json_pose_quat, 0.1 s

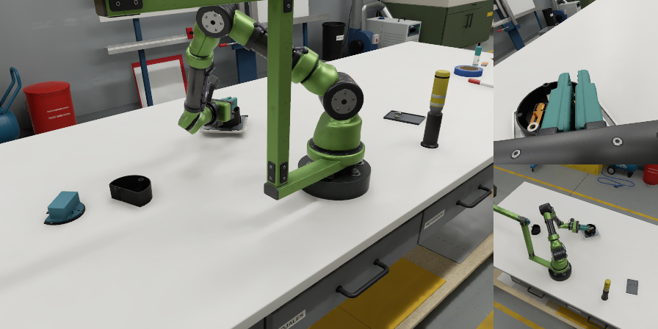R 411 -21 857, 40 -91 -9, -91 -41 0, 8. Camera -573 751 1269, 69 -58 -44, -65 -76 -2
{"arm": {"position": [0.411, -0.021, 0.857], "rotation": [0.369, 0.619, -0.401, 0.565], "gripper": 0.008}}

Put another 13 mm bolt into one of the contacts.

{"arm": {"position": [0.411, -0.021, 0.854], "gripper": 0.000}}
